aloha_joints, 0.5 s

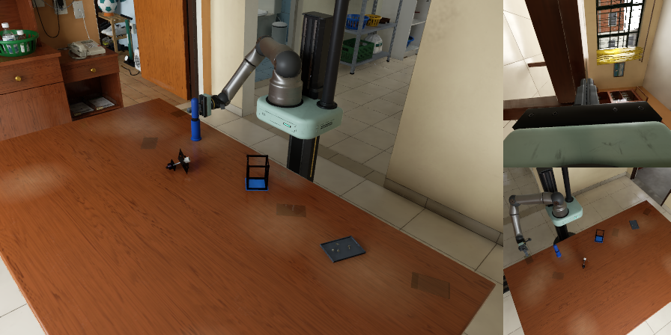R joints 124 89 35 91 50 62 -68, 220 -467 2, 100 2 -1, 1 0 100, 0. Torso joints 535. Base. Camera 1292 1105 848, -59 -61 -53, -73 68 4
[2.164, 1.557, 0.607, 1.591, 0.872, 1.075, -1.192, 0.00, 0.535, 0.000, 0.000, 0.000]

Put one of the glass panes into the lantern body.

[2.173, 1.388, 0.639, 1.741, 0.918, 0.989, -1.147, 0.00, 0.535, 0.000, 0.000, 0.000]
